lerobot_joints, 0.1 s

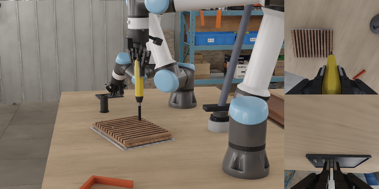R joints -42 23 151 207 110 28, 406 -661 29, 16 -60 -78, 97 25 0, 6. L joints 22 -14 109 95 90 -137, 370 150 296, -2 -1 -100, -36 93 0, 29. Camera 569 1569 539, -14 -96 -23, -99 15 0
{"right_j1.pos": -41.5, "right_j2.pos": 23.2, "right_j3.pos": 150.7, "right_j4.pos": 207.2, "right_j5.pos": 110.2, "right_j6.pos": 27.7, "right_grip.pos": 7, "left_j1.pos": 21.9, "left_j2.pos": -13.6, "left_j3.pos": 109.3, "left_j4.pos": 95.1, "left_j5.pos": 89.8, "left_j6.pos": -136.7, "left_grip.pos": 34}

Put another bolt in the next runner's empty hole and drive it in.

{"right_j1.pos": -41.6, "right_j2.pos": 21.8, "right_j3.pos": 150.7, "right_j4.pos": 205.5, "right_j5.pos": 110.0, "right_j6.pos": 27.7, "right_grip.pos": 7, "left_j1.pos": 21.9, "left_j2.pos": -13.5, "left_j3.pos": 109.1, "left_j4.pos": 94.8, "left_j5.pos": 89.9, "left_j6.pos": -136.7, "left_grip.pos": 23}
